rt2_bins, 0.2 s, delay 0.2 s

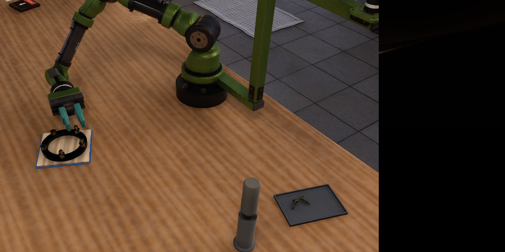R 420 -28 45, 16 98 -14, -99 16 -1, 30. Camera 685 932 802, -44 -64 -63, -83 56 0

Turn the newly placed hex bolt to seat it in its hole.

0 130 128 130 105 129 173 175
